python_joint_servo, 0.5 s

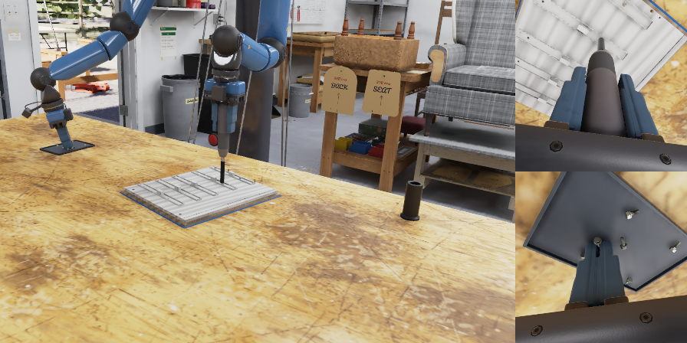R joints 19 24 42 5 -80 -161, 467 -330 778, -20 16 -97, -64 -77 0, 2. L joints 12 -1 107 0 -105 0, 420 286 938, 0 -1 -100, -20 98 -1, 31. Torso joints 810. Base. Camera 1426 1058 1244, -79 -52 -32, -56 83 5
right.servo_j([0.337, 0.422, 0.724, 0.090, -1.391, -2.812])
right.gripper.move(0.002)
left.servo_j([0.207, -0.018, 1.863, 0.005, -1.841, -0.002])
left.gripper.move(0.031)
torso.move(0.810)
base.move(0.000, 0.000, 0.000)

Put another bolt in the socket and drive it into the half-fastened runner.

right.servo_j([0.333, 0.358, 0.887, 0.112, -1.480, -2.698])
right.gripper.move(0.000)
left.servo_j([0.213, -0.018, 1.864, 0.006, -1.842, -0.007])
left.gripper.move(0.000)
